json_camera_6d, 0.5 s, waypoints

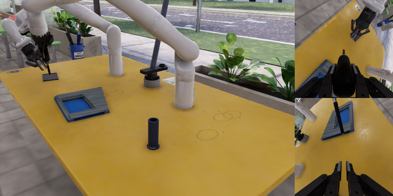R -617 -187 1481, 63 77 -4, -75 61 -25, 11. L -508 -231 1240, -19 50 85, 24 -81 53, 37. Camera 536, 0 -92 -39
{"right": {"position": [-0.617, -0.187, 1.481], "rotation": [0.173, -0.188, -0.967, -0.754, 0.606, -0.252], "gripper": 0.011}, "left": {"position": [-0.508, -0.231, 1.240], "rotation": [-0.952, -0.303, -0.040, 0.237, -0.814, 0.530], "gripper": 0.037}}

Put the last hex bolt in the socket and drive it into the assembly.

{"right": {"position": [-0.625, -0.188, 1.503], "rotation": [-0.279, 0.230, -0.932, -0.787, 0.502, 0.360], "gripper": 0.011}, "left": {"position": [-0.441, -0.195, 1.158], "rotation": [-0.971, -0.230, 0.061, 0.203, -0.671, 0.713], "gripper": 0.000}}
